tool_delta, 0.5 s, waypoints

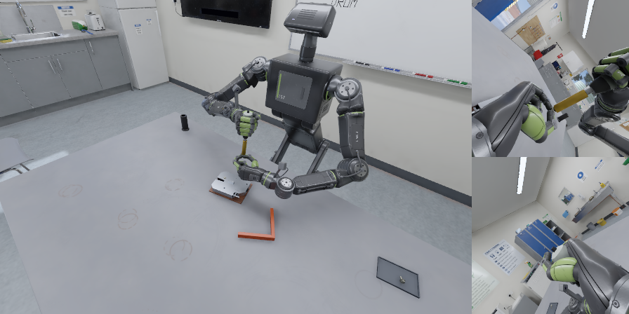R 102 372 651, 84 -9 -54, -55 -18 -82, 0, tips 36 64 103, 19 35 73, 6 33 73, -9 29 68, -20 29 64. L 32 549 697, -33 -12 94, 94 0 33, 0, tips 18 -38 106, 19 -52 107, 7 -45 62, -10 -43 56, -22 -42 51. Base. Camera 714, 1 63 78, 100 -2 0

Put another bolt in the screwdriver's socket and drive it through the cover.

R509494483502509497500t498510494i502507478m500508481r501513482l498509483 L499500500500500500500t501492497i503511491m500500500r500500500l501500500 B500500500
